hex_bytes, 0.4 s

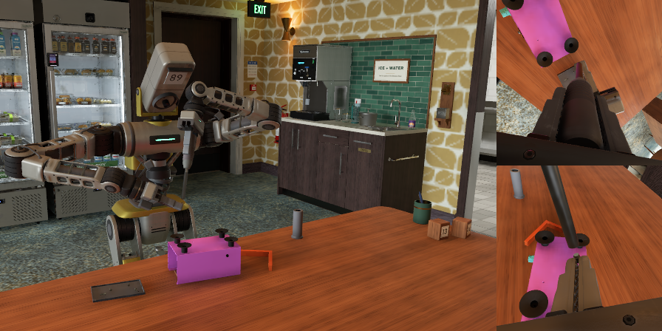R -209 408 1377, 87 43 24, 41 -36 -84, 2. L -185 253 1455, -8 90 -43, -19 -43 -88, 32. Base. Camera 1411, 0 20 98, 100 -2 0

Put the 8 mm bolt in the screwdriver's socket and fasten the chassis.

80B8057F7800800800FFF7F37FE881800800800CC7800800800
